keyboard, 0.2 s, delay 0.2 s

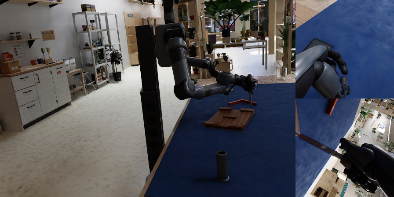R 621 413 1537, 80 32 -51, 52 7 85, 0, tips 66 96 78, 23 32 78, 6 28 67, -12 25 63. L 537 499 2045, 4 83 -56, -75 -34 -56, 0, tips 17 -37 107, 25 -56 109, 6 -44 75, -13 -41 66. Base. Camera 576, -3 25 97, 99 11 0

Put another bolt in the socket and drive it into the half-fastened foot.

L> d2 f7 w43 i8 j1
